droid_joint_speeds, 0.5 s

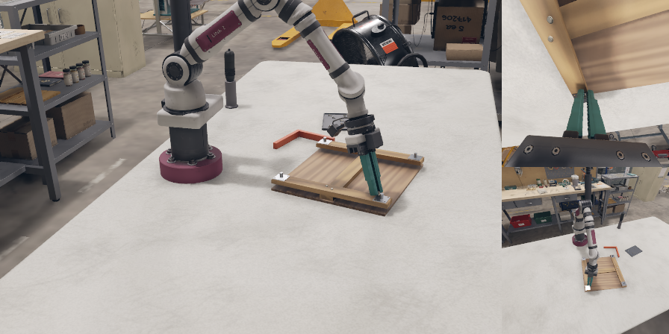R joints 4 47 96 -36 25 48, 505 -83 805, 30 -21 -93, 54 84 -1, 6. Camera 624 -1317 1419, -30 86 -41, 95 31 -4

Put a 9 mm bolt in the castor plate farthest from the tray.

[0.00, 0.00, 0.00, 0.00, 0.00, 0.00, 0.74]
